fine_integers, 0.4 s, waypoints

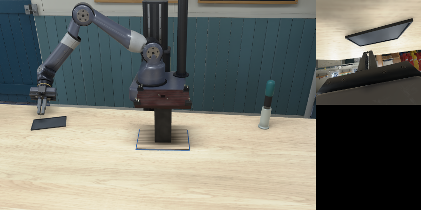R 394 -459 57, 81 17 -57, -27 96 -11, 6. Base. Camera 1507 201 649, -90 -10 -43, -11 99 -1
39358,-45913,5657,-3592,21431,438,616,0,0,0

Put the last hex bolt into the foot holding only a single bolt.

40760,-39384,8611,-8864,20088,-213,18,0,7,0
